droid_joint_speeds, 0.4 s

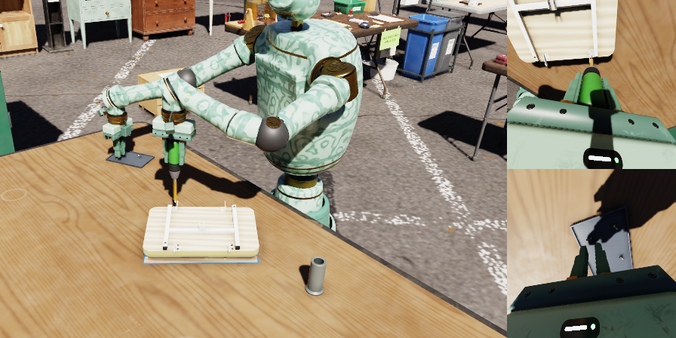R joints 61 26 -45 58 85 -111 -74, 600 -297 32, 0 0 -100, -79 -61 0, 14. L joints 82 26 -66 87 122 -132 -26, 542 135 199, 0 -1 -100, 76 -65 1, 33. Torso joints 294. Base. Camera 963 1350 849, -43 -77 -47, -89 46 6

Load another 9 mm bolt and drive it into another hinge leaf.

[0.00, 0.00, 0.00, 0.00, 0.00, 0.00, 0.00, 0.87, -0.04, 0.00, 0.02, -0.03, -0.05, 0.02, -0.05, 0.79, 0.000, 0.000, 0.000, 0.000]
